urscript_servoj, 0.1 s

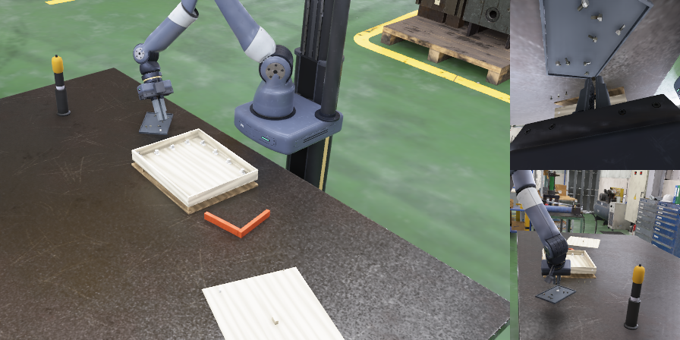R joints 48 47 91 32 67 32, 392 -205 44, 14 57 -81, -99 16 -5, 6. Torso joints 430. Base. Camera 1514 1369 1062, -60 -59 -54, -73 68 5
servoj([0.8329, 0.8193, 1.5890, 0.5528, 1.1761, 0.5503])
rq_move(241)
set_torso([0.430])
set_base([0.000, 0.000, 0.0000])

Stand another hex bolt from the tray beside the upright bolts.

servoj([0.6968, 0.7527, 1.6194, 0.4038, 1.0511, 0.5956])
rq_move(247)
